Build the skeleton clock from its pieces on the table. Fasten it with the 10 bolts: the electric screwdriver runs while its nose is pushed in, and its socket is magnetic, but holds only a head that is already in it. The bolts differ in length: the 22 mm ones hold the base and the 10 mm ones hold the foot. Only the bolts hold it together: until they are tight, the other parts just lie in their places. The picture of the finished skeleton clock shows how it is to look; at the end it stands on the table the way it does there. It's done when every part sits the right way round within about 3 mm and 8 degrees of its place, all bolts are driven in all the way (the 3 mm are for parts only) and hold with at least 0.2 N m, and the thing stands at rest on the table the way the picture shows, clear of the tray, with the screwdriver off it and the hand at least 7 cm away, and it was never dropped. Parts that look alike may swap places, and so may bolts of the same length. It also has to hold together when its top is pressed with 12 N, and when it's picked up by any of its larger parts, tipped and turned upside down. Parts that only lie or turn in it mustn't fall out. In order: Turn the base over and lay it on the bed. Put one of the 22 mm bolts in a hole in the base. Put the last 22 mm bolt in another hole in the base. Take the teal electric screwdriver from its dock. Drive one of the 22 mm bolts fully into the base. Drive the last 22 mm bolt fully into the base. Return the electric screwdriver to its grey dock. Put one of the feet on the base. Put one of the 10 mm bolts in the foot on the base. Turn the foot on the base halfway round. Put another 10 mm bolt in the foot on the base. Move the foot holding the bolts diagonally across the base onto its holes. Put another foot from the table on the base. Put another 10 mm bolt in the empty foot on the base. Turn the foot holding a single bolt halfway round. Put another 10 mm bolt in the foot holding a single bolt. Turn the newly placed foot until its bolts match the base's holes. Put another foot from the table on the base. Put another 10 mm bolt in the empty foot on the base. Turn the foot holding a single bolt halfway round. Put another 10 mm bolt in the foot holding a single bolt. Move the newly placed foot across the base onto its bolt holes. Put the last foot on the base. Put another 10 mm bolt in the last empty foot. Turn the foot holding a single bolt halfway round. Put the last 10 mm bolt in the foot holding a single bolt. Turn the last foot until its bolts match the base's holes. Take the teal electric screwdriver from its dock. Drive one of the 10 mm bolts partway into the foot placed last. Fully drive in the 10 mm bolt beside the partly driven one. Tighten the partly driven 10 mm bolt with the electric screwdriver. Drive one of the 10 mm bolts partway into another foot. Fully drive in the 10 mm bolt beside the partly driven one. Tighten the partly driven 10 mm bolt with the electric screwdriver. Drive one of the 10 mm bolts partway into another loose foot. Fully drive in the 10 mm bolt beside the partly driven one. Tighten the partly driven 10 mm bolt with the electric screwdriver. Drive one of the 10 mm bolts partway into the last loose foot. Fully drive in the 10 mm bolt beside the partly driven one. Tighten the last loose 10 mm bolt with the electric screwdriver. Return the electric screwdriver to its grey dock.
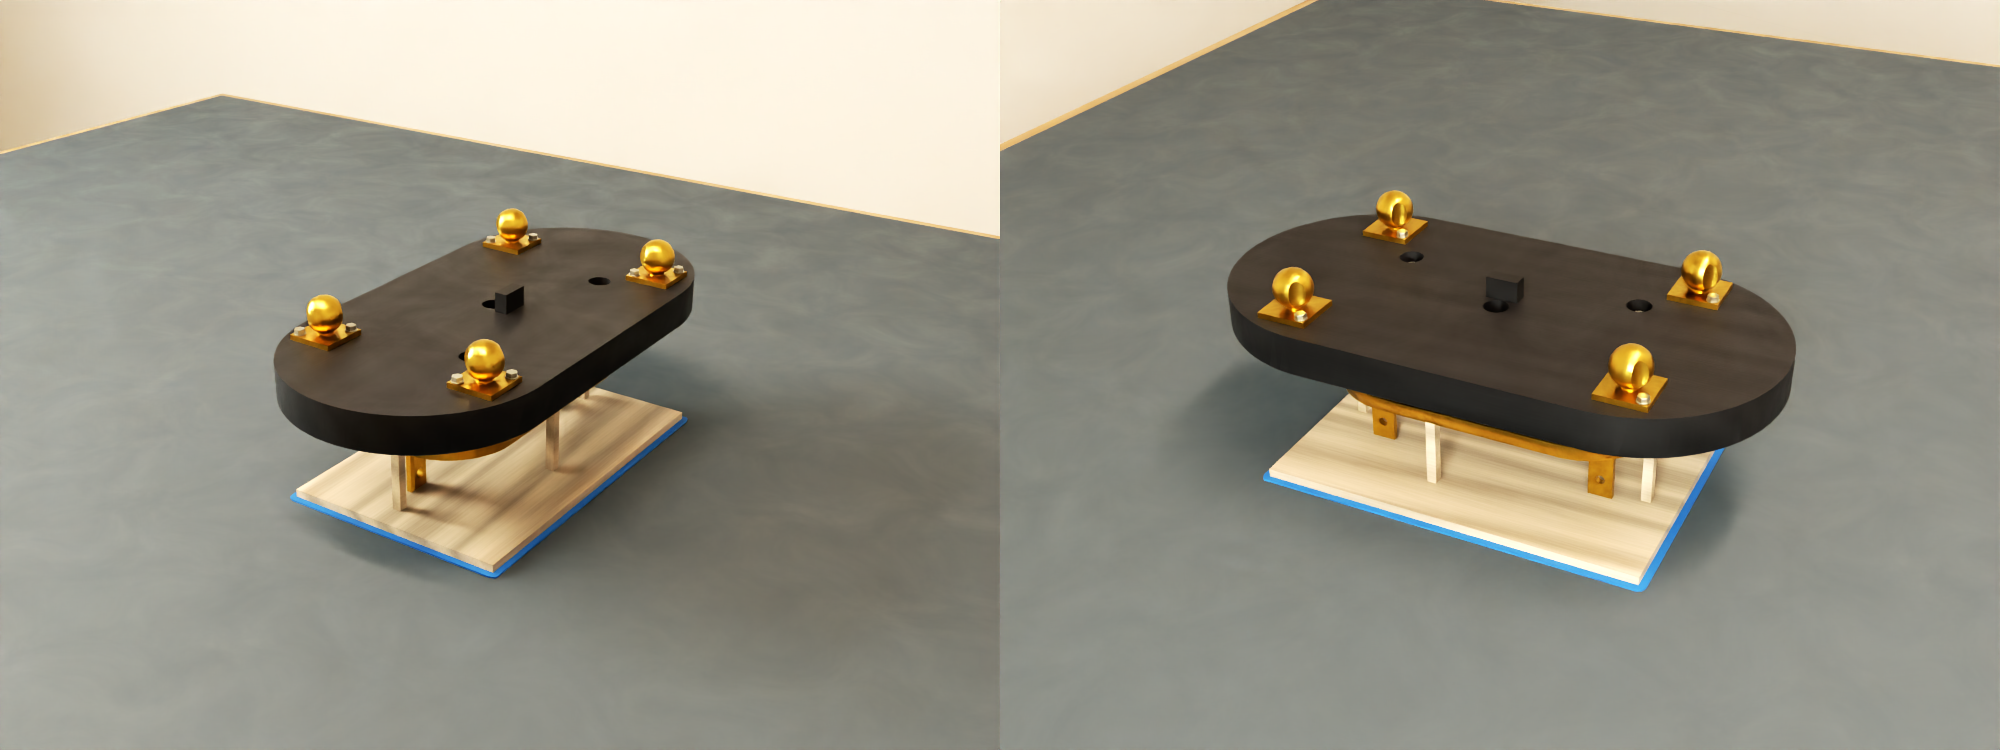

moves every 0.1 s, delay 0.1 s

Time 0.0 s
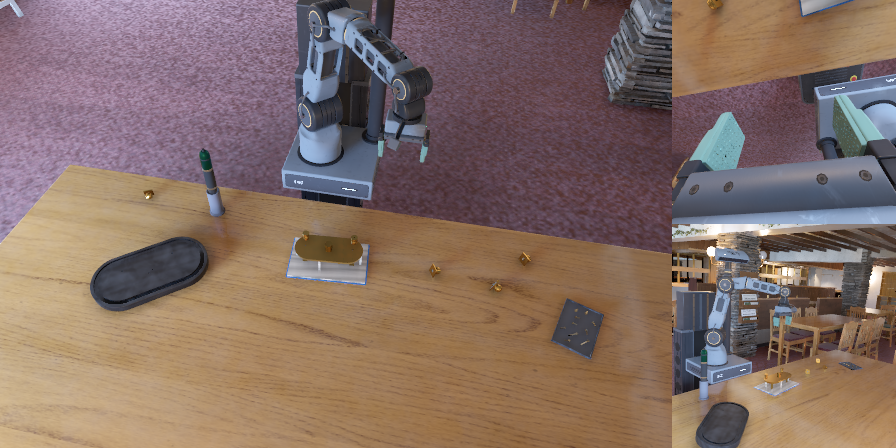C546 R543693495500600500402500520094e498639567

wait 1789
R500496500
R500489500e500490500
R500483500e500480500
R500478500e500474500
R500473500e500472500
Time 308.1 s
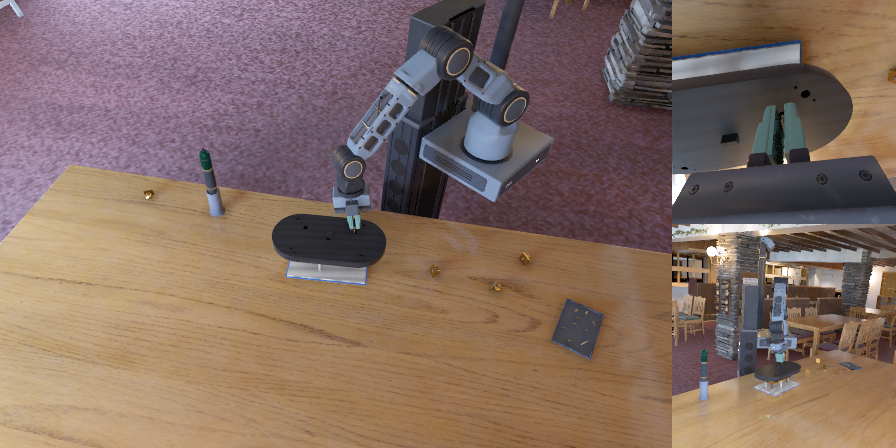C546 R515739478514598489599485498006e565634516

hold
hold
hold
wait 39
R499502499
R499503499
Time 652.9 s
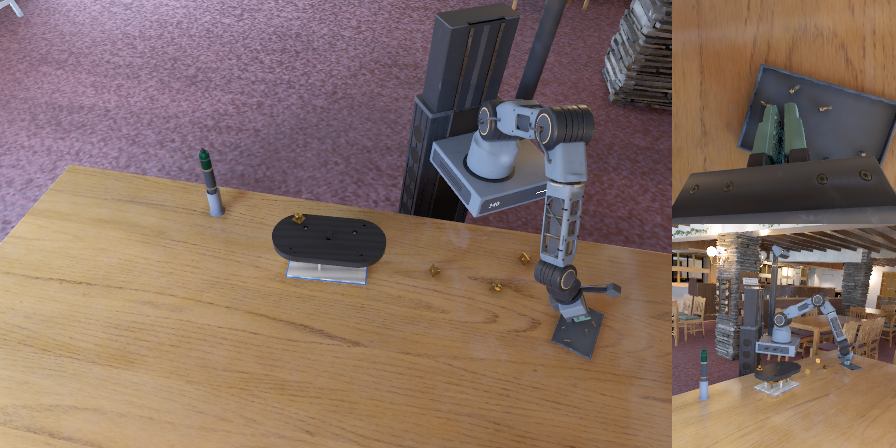C546 R661765422561579492488500401006e626655473

R499492500
R495486497502503499500
R488482493504508498500
R473485485508516497500
R459488478511524496500
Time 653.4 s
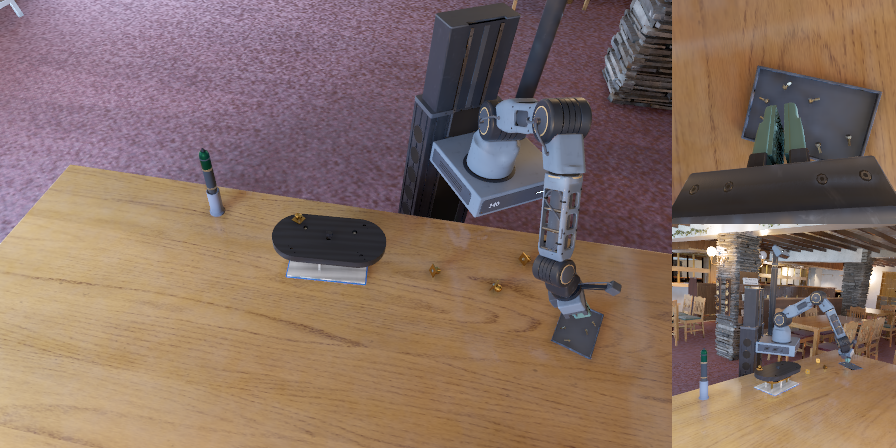C546 R657758420561578490479505402006e624652475

R453490477513527495500
R450489479513528495500
R450489482513527495500
R450489484512527494500
R448489487512527493500
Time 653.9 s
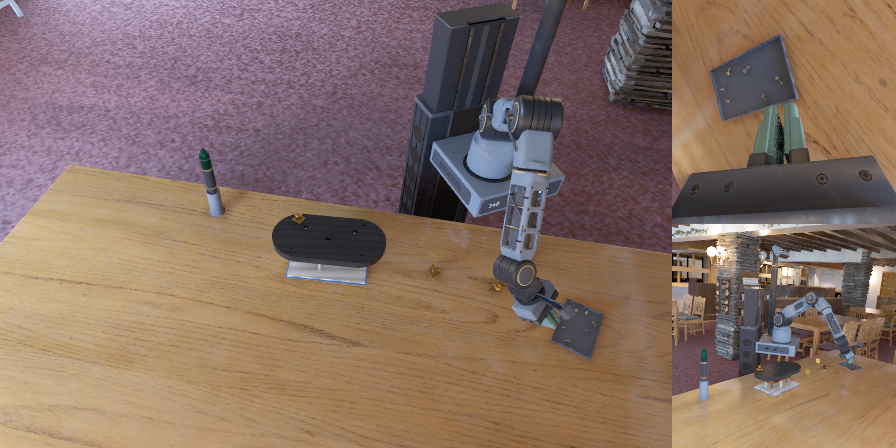C546 R630752408561576478436530430006e611652476

R447489489512526493500
R448489492512525493500
R447489494512526492500
R446490497512526492500
R447491500511525492500
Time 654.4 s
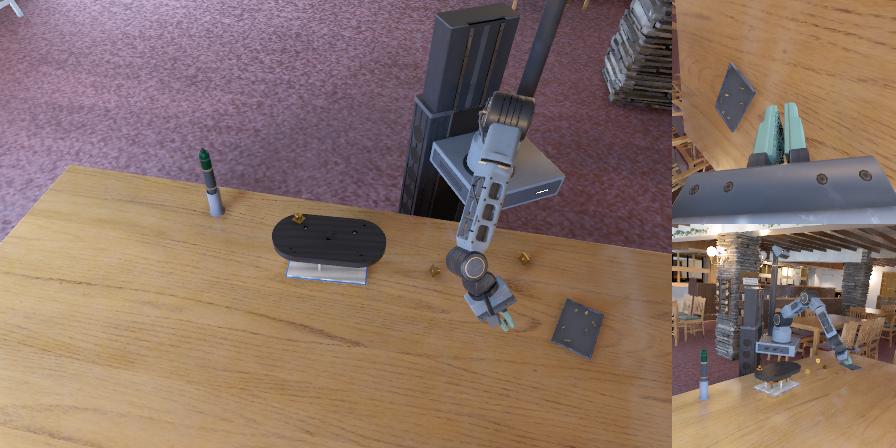C546 R600746404557574465418553478006e597652479

R448490503511524491500
R447490506511525491500
R447492508511524491500
R447492510511524491500
R448494513511524490500
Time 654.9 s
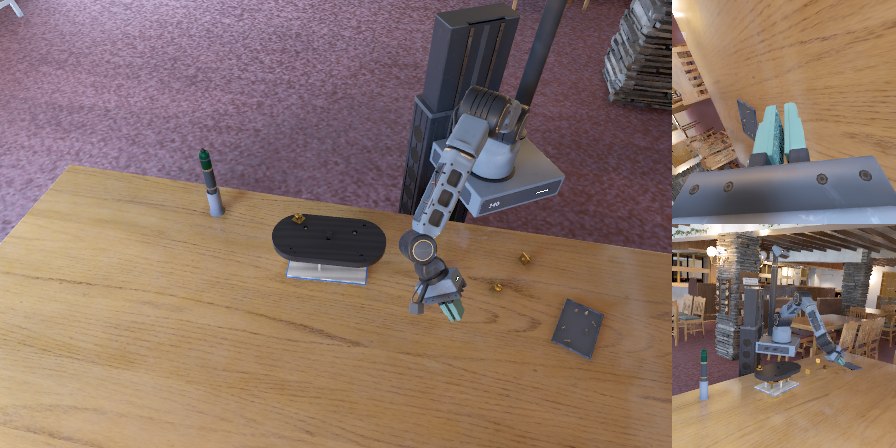C546 R573741407552573456428565523006e584653485

R448495516510525490500
R448494519510525490500
R450494522510524489500
R452495524509524489500
R452496525509524489500
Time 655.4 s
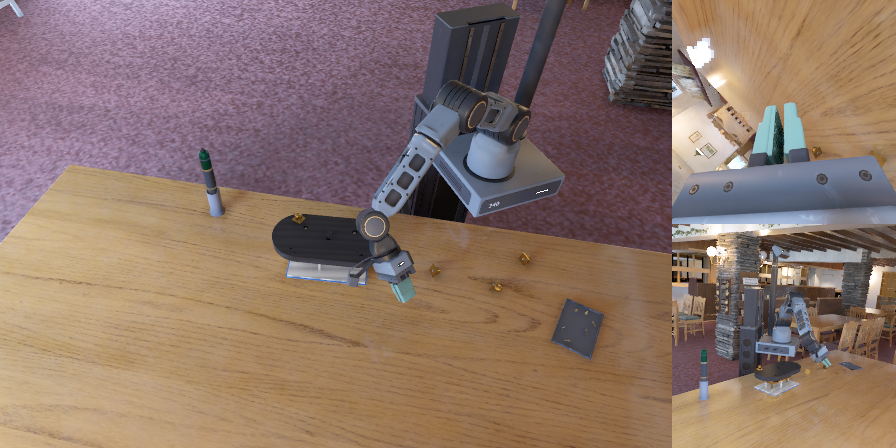C546 R542737418543573447467568566006e573655493

R454496528509524489500
R455495530508524489500
R457493531507523489500
R457493533507523488500
R459493535507523488500
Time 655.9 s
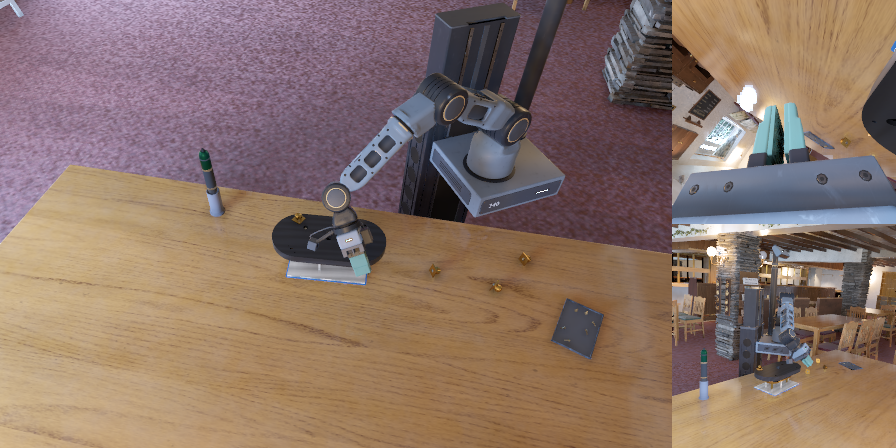C546 R516734435533573440516558580006e564657503

R460493537507523488500
R462494539507523488500
R464495540507523488500
R467495541506523488500
R467494543505523488500
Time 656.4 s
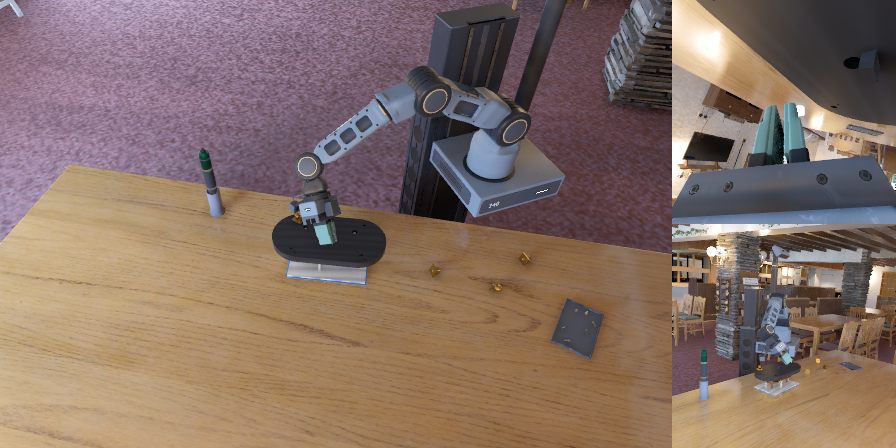C546 R495731457523574437562538568006e557659514

R469493545505523488500
R471494546505523487500
R473497548504524487500
R476502546504523487500
R483512538504519489500
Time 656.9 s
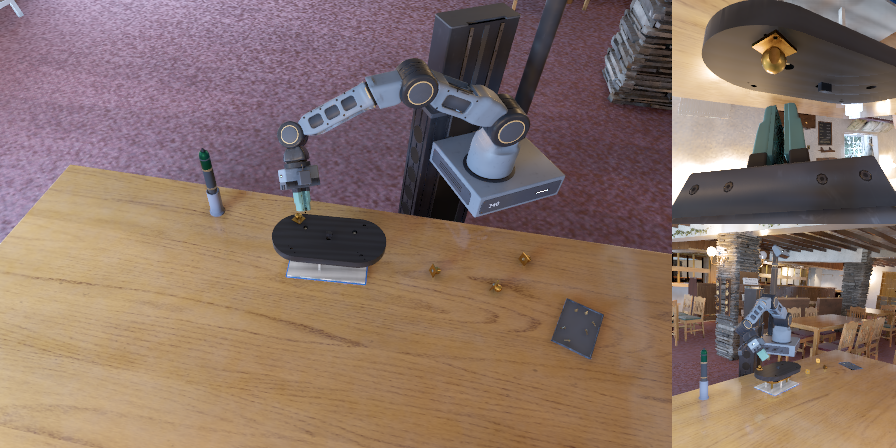C546 R479729483513575435593514535006e552661527

R488522529504515491500
R494526516502510494500
R498523504501505498500
R500516498
R501509497
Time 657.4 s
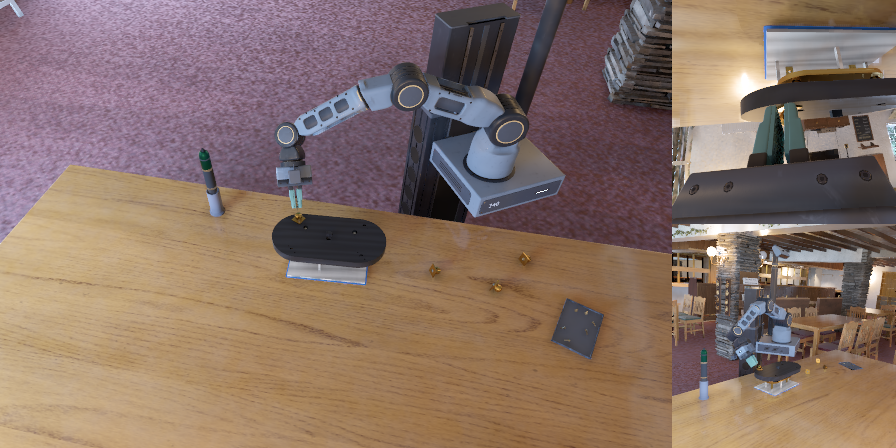C546 R475740493509577436599501515006e548667533

R501504499
hold
R500500500
hold
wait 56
R500500499500500498500
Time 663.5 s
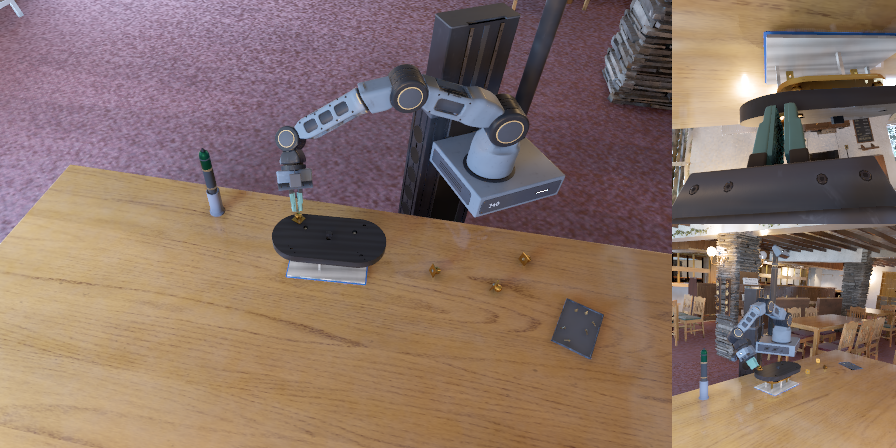C546 R475741493509577436599501515006e548668532

R501500499500500496500
R501501499500500496500
hold
hold
hold
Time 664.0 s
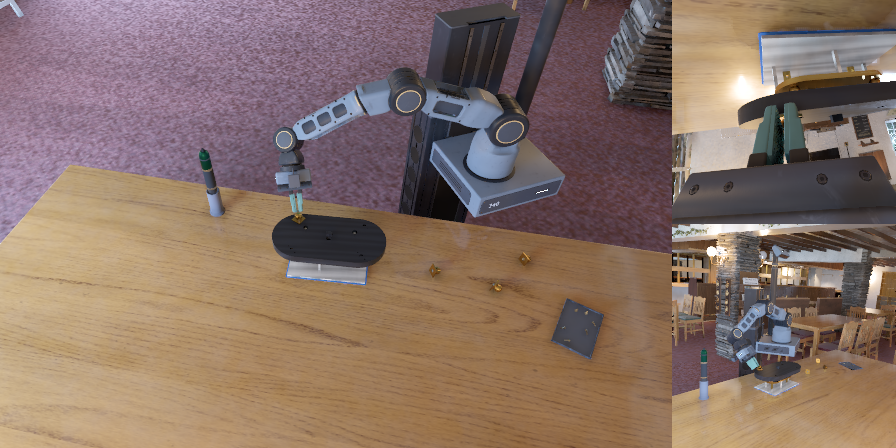C546 R475742492512576436599497515006e547670532

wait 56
R500501500
R500502500
R500503500
R500503500
R500503500
R500503500
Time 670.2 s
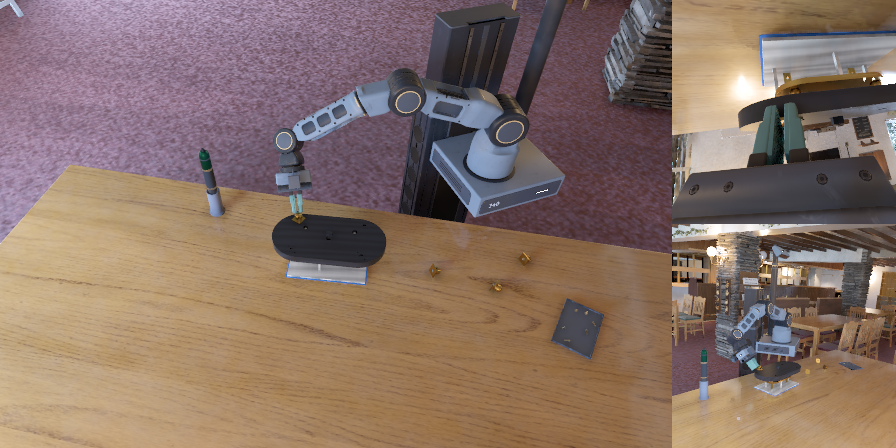C546 R475743492512576436599497515006e547671532

hold
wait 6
R500500500500500500515
R500500500500500500506
hold
hold
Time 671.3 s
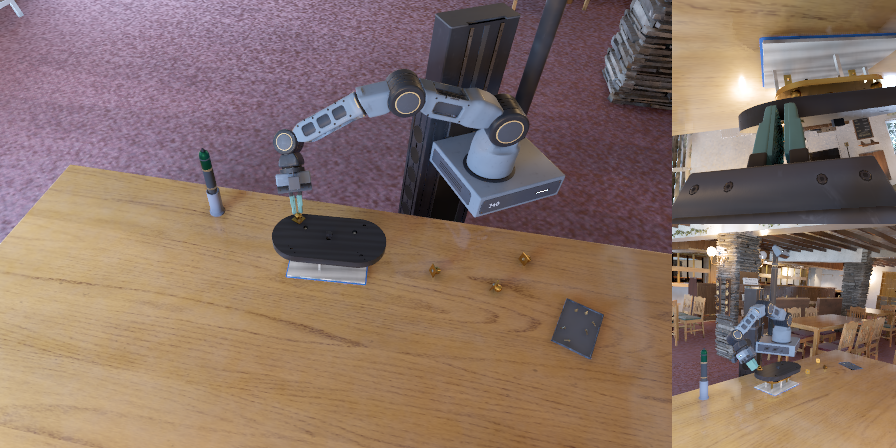C546 R475743492512576436599497515007e546671532

hold
hold
hold
R500498501
R500495503
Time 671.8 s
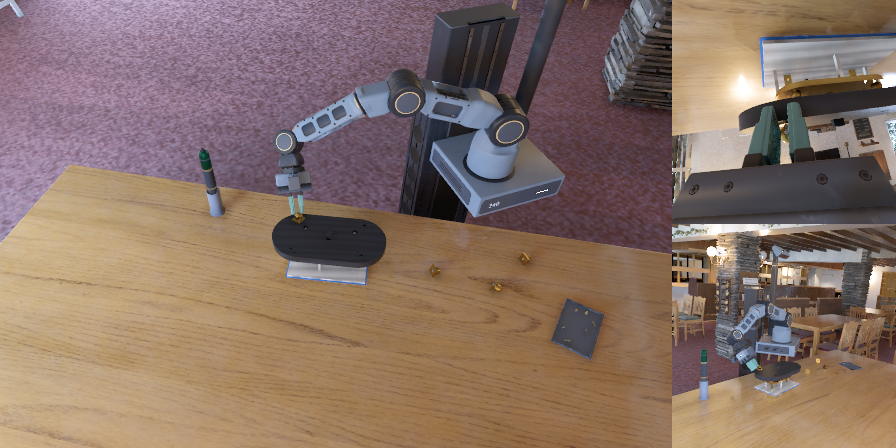C546 R475744492512576436599497515012e546671532

R499494505
R499493506
R499495504
hold
hold
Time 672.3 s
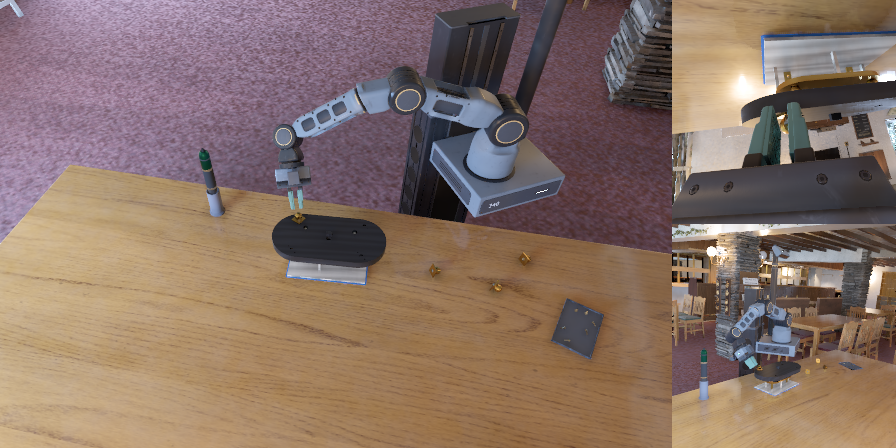C546 R475741495512576436599497515012e547670533

hold
R500499500
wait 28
R500499500500500500504
R501496499502499500500
R502490497504498501505
R504481494507497501500
R506476492512496500508
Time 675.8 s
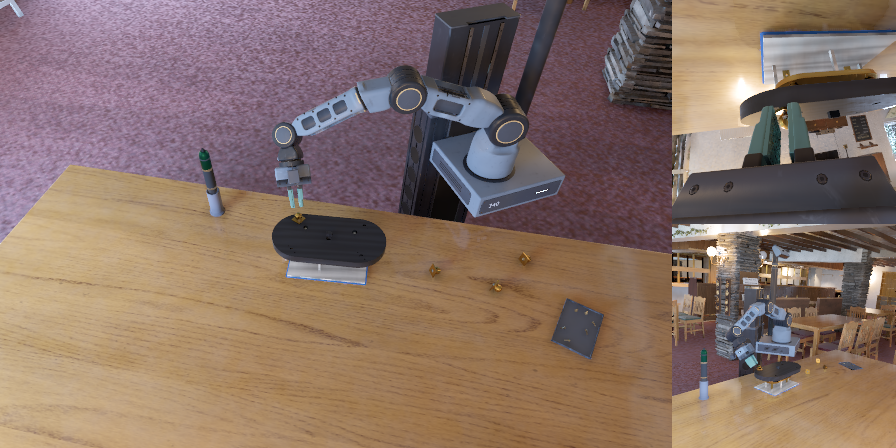C546 R475738494513578439599497517014e547668532

R506483491519496501500
R506495490525498502505
R503503490527500504500
R499504491526501507504
R496505491523502509500
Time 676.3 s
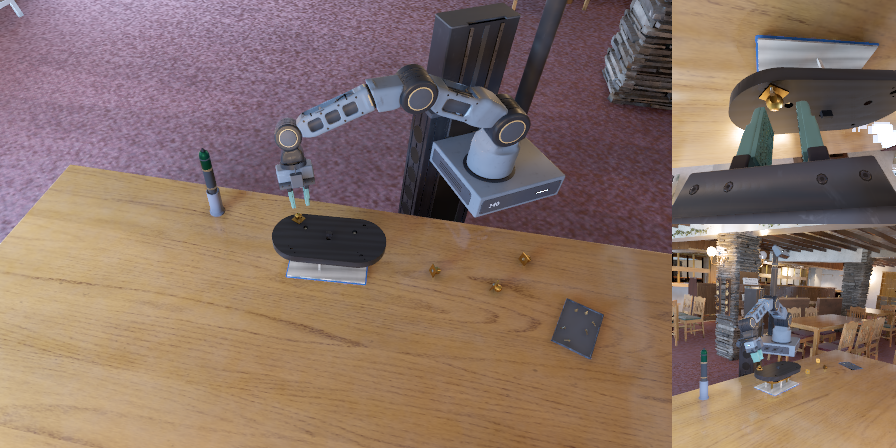C546 R478732489512595472598493519027e551663523

R495506492519502510500
R497506495511501507500
R499506498
R500504501501500500500
hold
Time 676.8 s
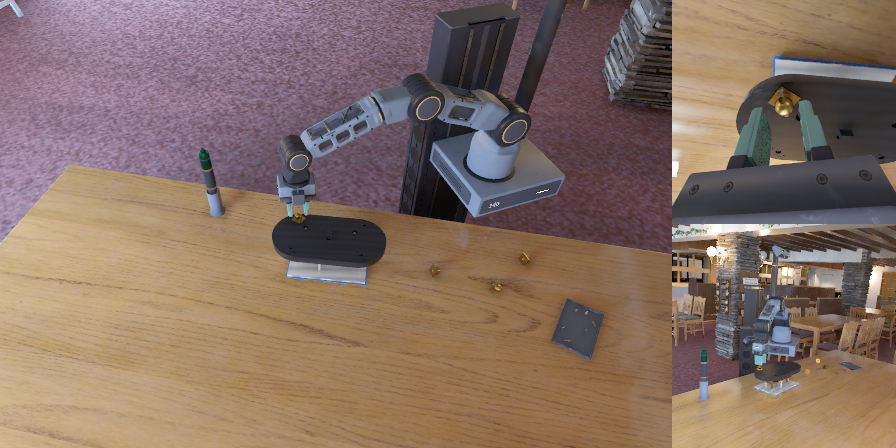C546 R476735486500600500599500515031e553664515

hold
hold
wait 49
R500502500
R500505500
R500508499
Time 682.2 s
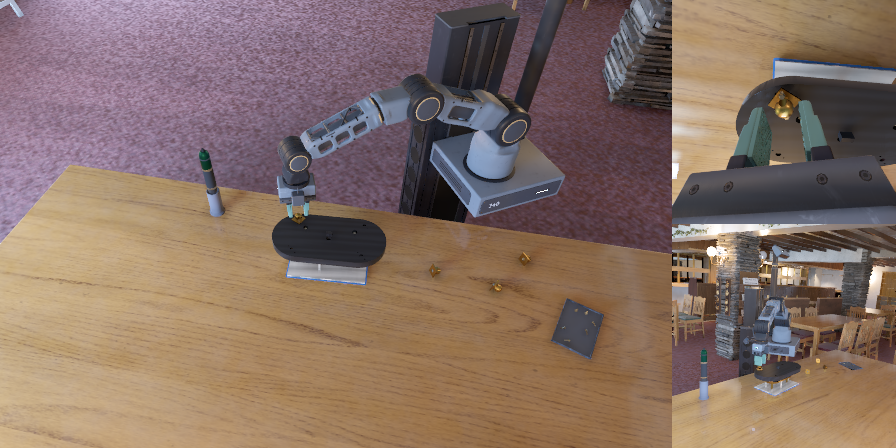C546 R476736486500600501599500515031e553664515

R500509499
R500509500
R500507501
R500505501
hold
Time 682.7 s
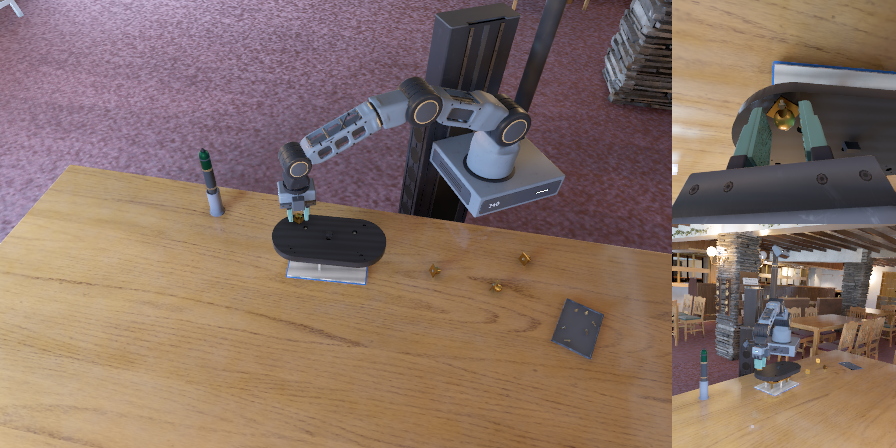C546 R476740486500600501599500515031e552666514

hold
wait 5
R501500500500500500496
hold
R500500499
R500500499500500500496
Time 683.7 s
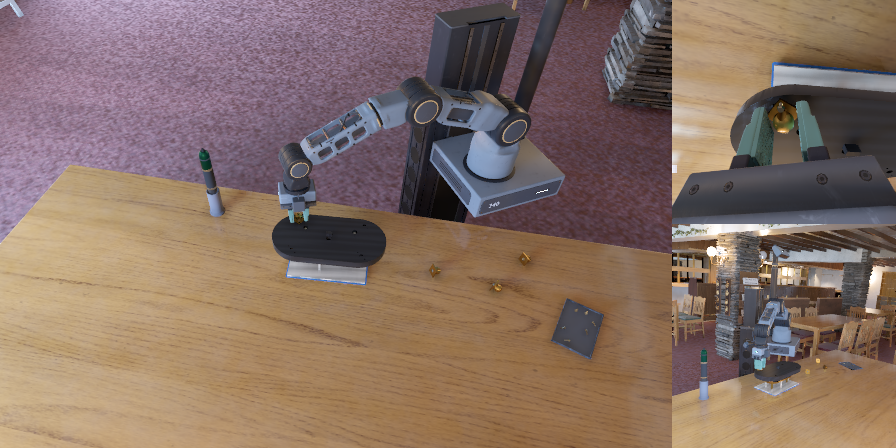C546 R476741486500600501599500515027e552666514

R500500500
R500500501500500500496
hold
R500500500500500500496
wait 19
R500498500
R500494500
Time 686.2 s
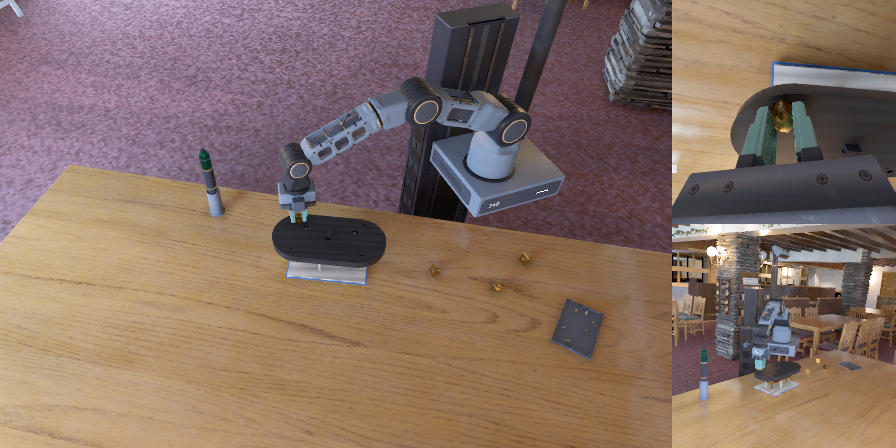C546 R476741486500600501599500515020e552666514

R502489498
R504484495500498500500
R512485486500495500500
R522489475500491500500
R529494468500488500500
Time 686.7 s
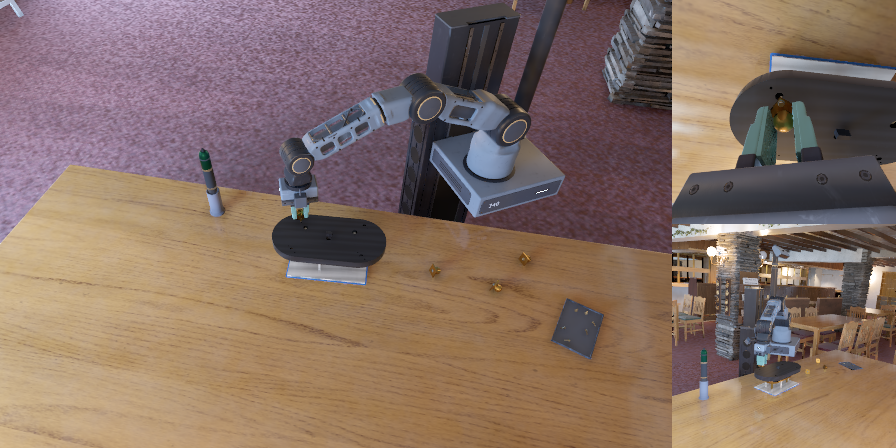C546 R478735483500600500598500519020e555662513

R533496467500487500500
R536498468500487499500
R539499470500487499500
R541501472500487500500
R541501474500487500500
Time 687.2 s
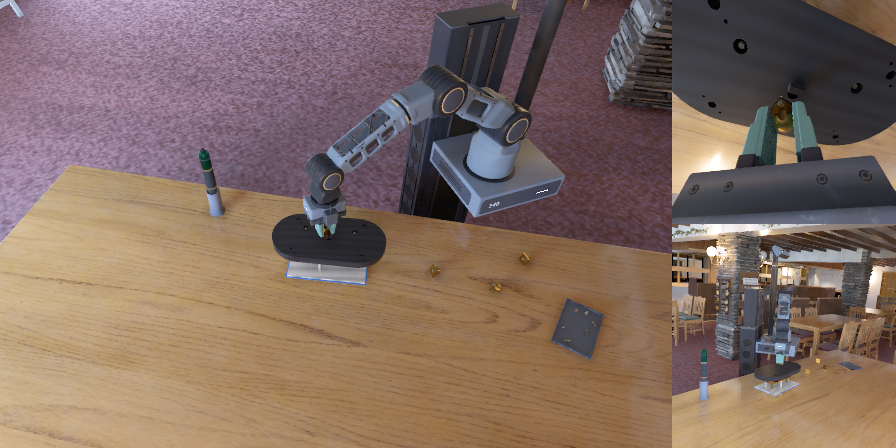C546 R497733465500600501591500542020e565653506

R538502478500488499500
R534504483500489499500
R526504488500492500500
R517502494500495500500
R508501497
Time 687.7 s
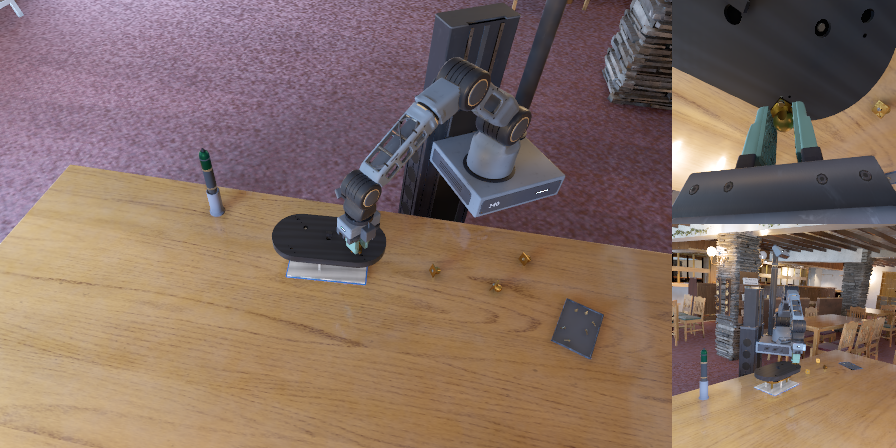C546 R516735454500600501580500560020e574646502

R502500499
hold
hold
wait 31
R501501500
R501503500
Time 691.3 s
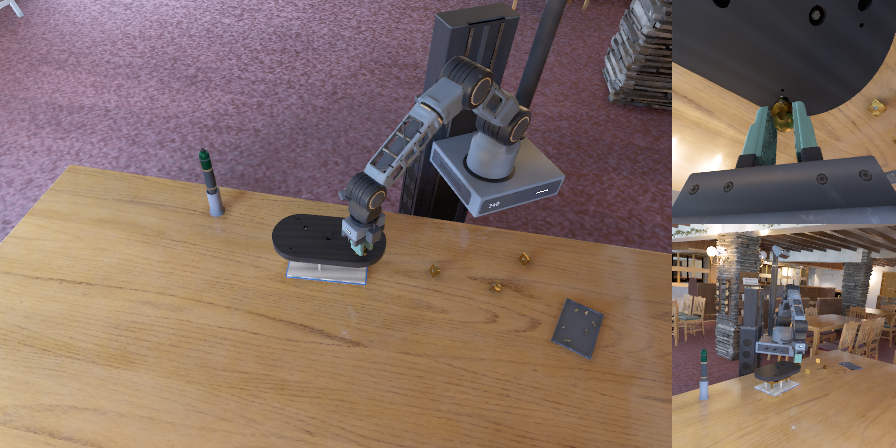C546 R518735453500600501579500562020e575645501

R501505500
R500506500
R500505500
R500505500
R500505500
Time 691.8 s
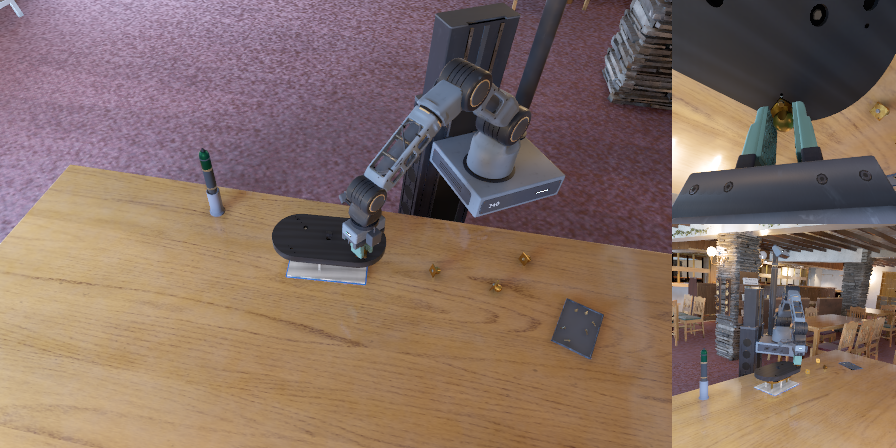C546 R518738453500600501579500562020e575646501

R500504500
R500503500
hold
R500501500
hold
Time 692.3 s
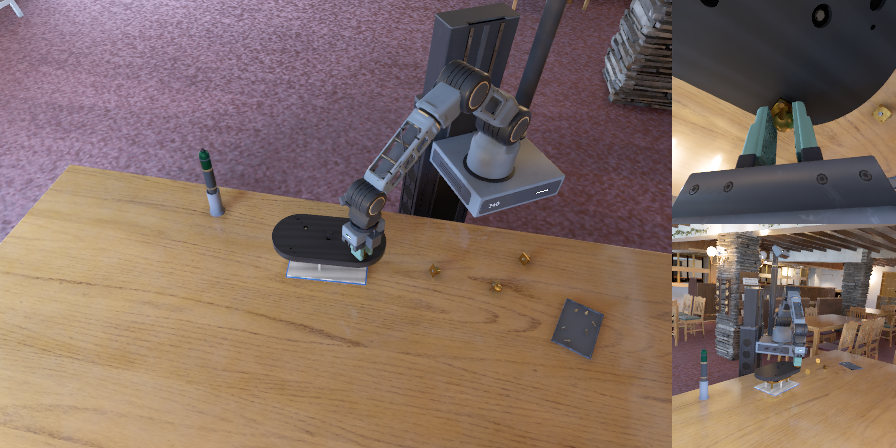C546 R518740453500600501579500562020e574647500

hold
hold
R500500500
R500501500
hold
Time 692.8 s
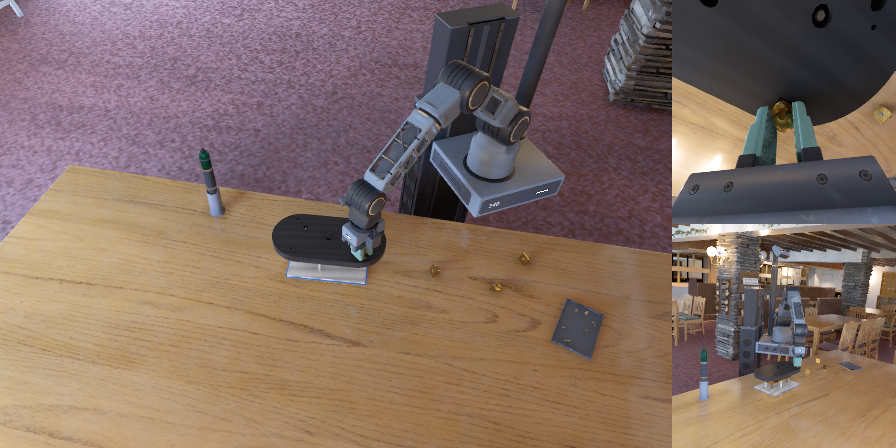C546 R518740453500600501579500562020e574647500

R501501500
R501502500
hold
R500501500
hold
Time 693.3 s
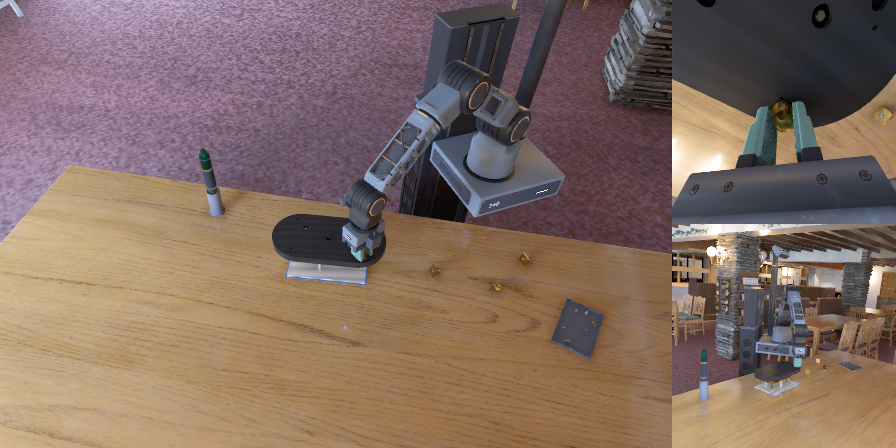C546 R519741453500600501579500562020e574647500

hold
hold
hold
hold
hold
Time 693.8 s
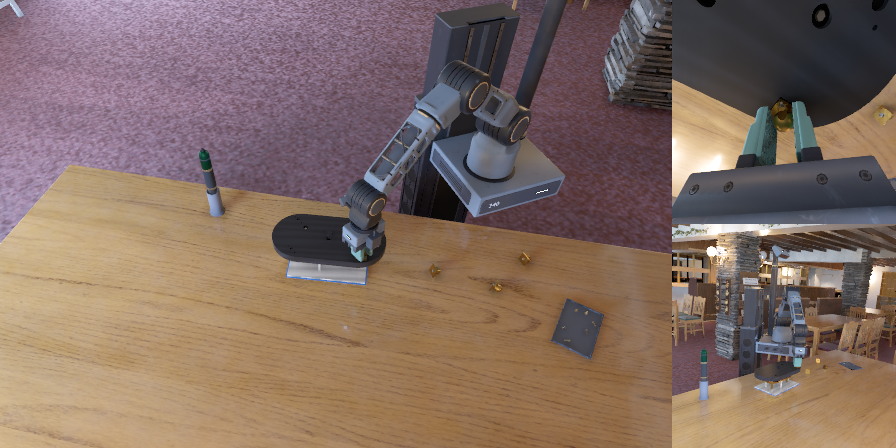C546 R519741453500600501579500562020e574647500

R500501500500499500515
R500501500500499500512
hold
hold
hold
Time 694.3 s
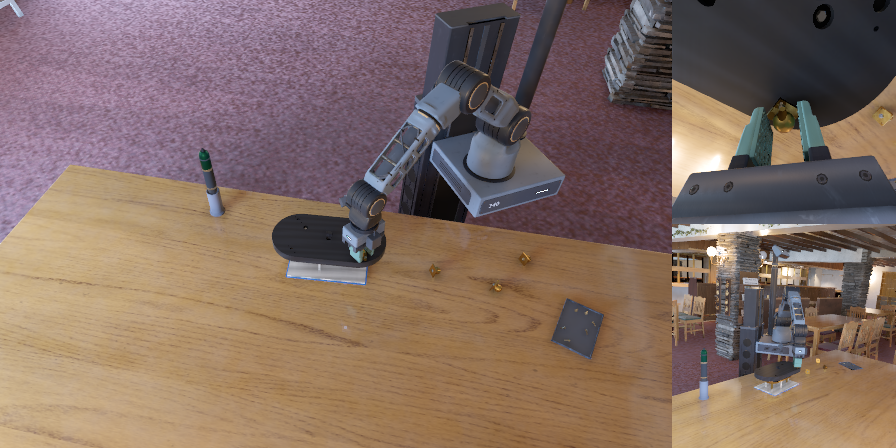C546 R519741453500600501578500562033e574647500

hold
R500497500
R500491500
R500487500
R500486500
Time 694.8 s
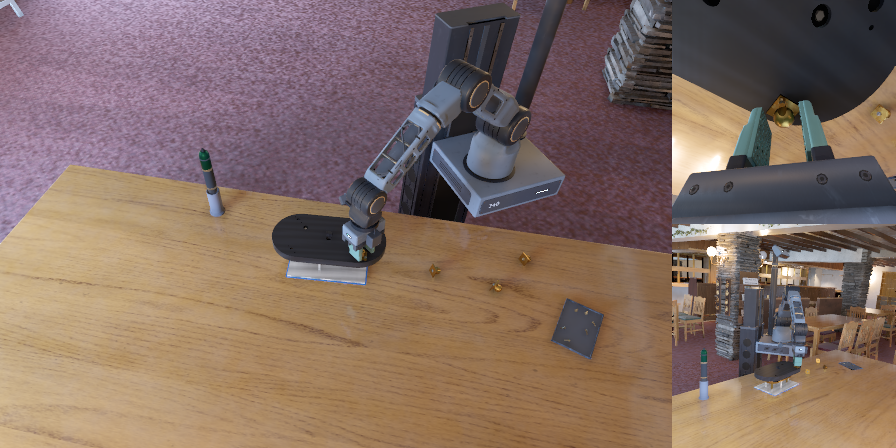C546 R519739453500600501578500562032e575646501

R501490500
hold
R500499500
hold
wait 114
R502498500500499500500
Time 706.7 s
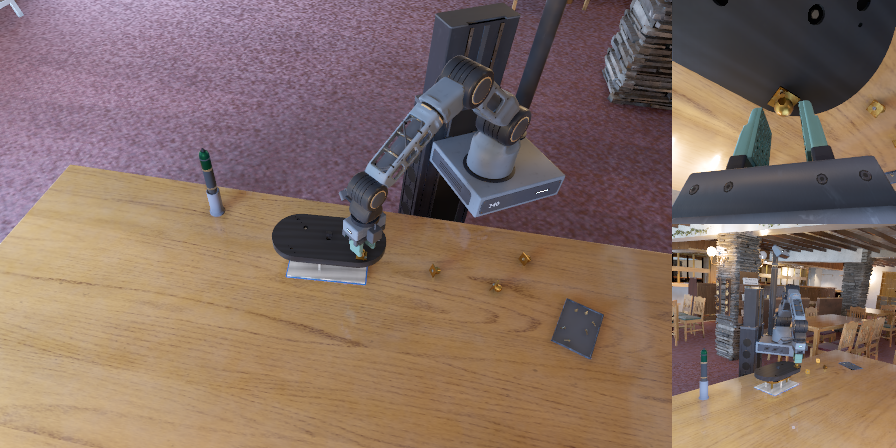C546 R519735453500600501578500562032e576645502

R506494499501497501500
R514490498502493503500
R524488498504488505504
R535495498505482507500
R543507498505477508500
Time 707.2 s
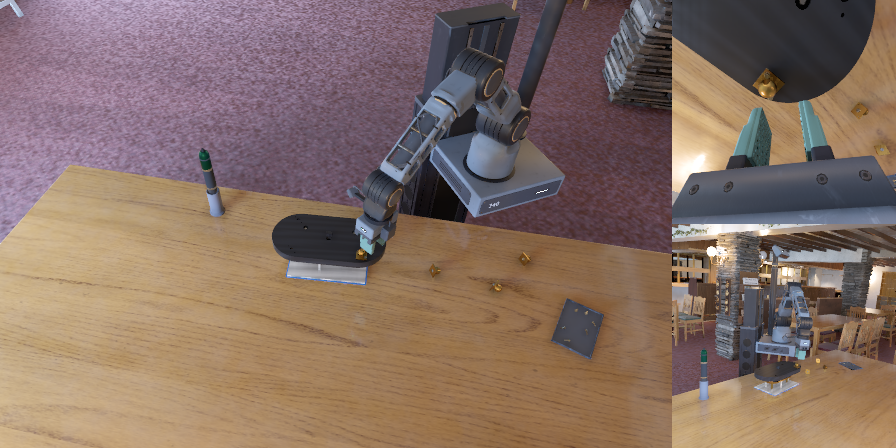C546 R527731453494600505568501573032e581640502

R546515500505474508500
R547515503504473508500
R547517505503474506500
R547520507502474504500
R545524508502475502500
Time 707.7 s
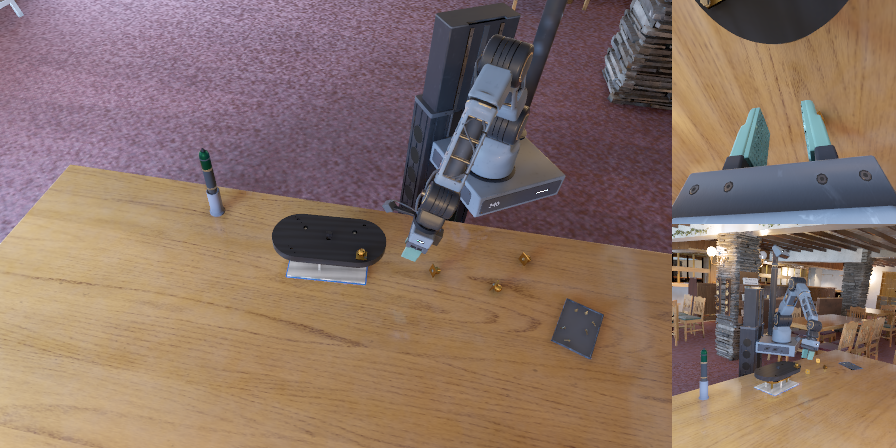C546 R552739454477597505525501597036e596632503

R544524509501476500500
R542524511501477499500
R540523513501478498500
R528522510500484498500
R513522505500492498500
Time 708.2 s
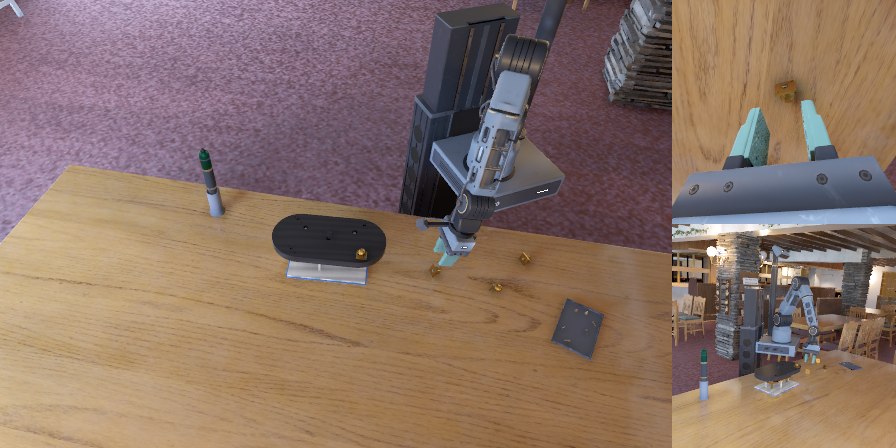C546 R575752459477597496481500598036e603631501

R503518502500497499500
R499512500
R499506500
R499502500
hold
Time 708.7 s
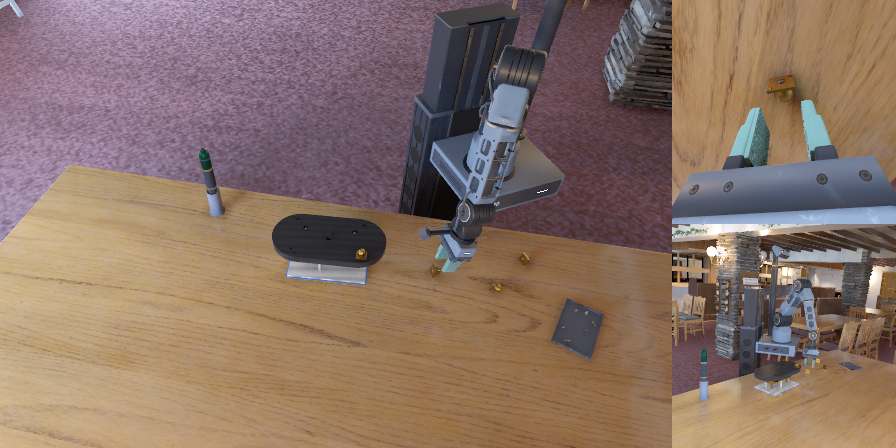C546 R577760460478597495476500597036e602634496

hold
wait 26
R499503500
R498506500
R497510500
R497512500
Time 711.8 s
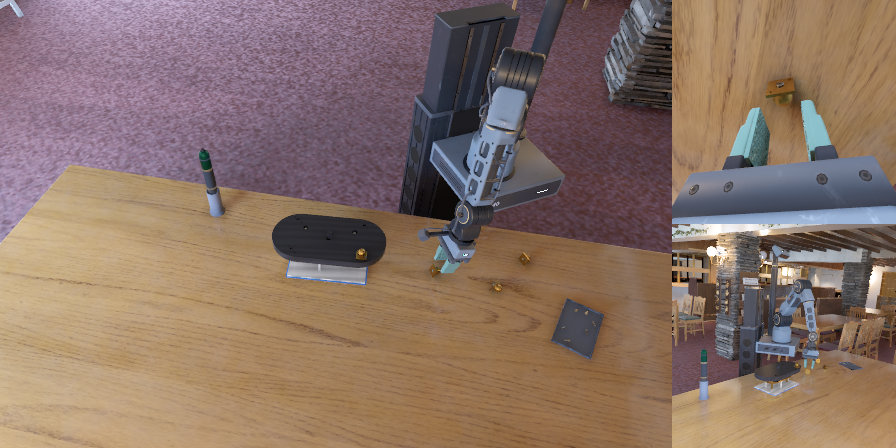C546 R576761460478597494476500597036e601635495

R497511500
R498509499
R499505499
hold
hold
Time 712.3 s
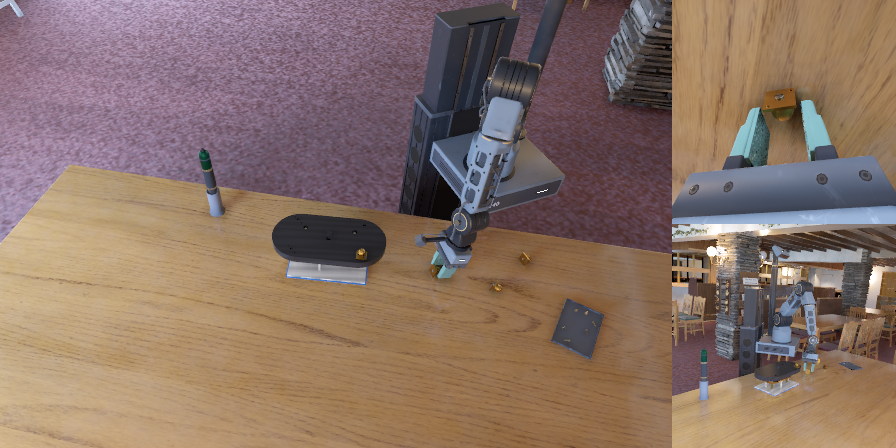C546 R575766459478597495476500597036e599639491

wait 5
R500501500
R500502500
R499503500
R499504500
R499504500
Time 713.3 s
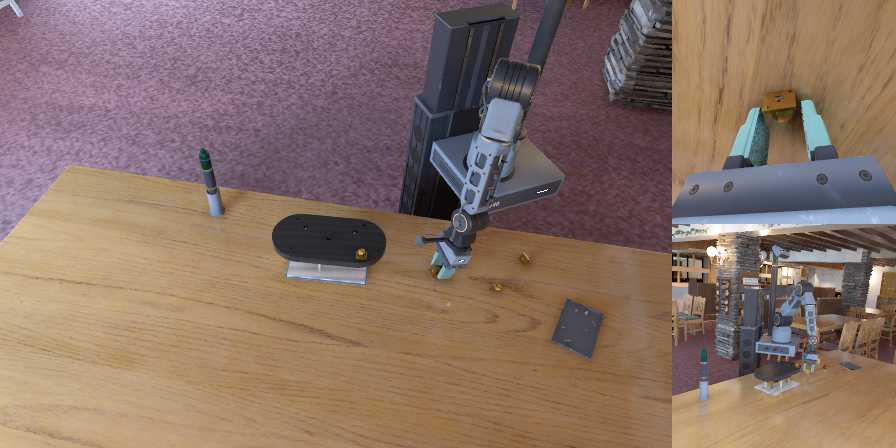C546 R575767460478597495476500597036e599639491

R500500500
hold
hold
hold
hold
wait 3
